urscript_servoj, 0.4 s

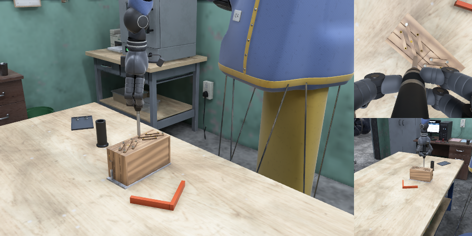R joints 111 8 -111 111 -70 13 129, 624 99 234, 2 -6 -100, 46 89 -5, 15, tips 0 -24 159, 15 18 158, -15 11 160. Torso joints 716. Base. Camera 939 1100 593, -39 -85 -37, -91 41 0
servoj([1.9444, 0.1342, -1.9428, 1.9373, -1.2142, 0.2281, 2.2452])
rq_move(229)
set_thumb([0.000, -0.024, 0.159])
set_index([0.015, 0.018, 0.158])
set_middle([-0.015, 0.011, 0.160])
set_torso([0.716])
set_base([0.000, 0.000, 0.0000])

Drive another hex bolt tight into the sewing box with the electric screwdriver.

servoj([1.9382, 0.1329, -1.9467, 1.9333, -1.2127, 0.2233, 2.2424])
rq_move(255)
set_thumb([0.000, -0.012, 0.154])
set_index([0.015, 0.003, 0.151])
set_middle([-0.015, 0.006, 0.158])
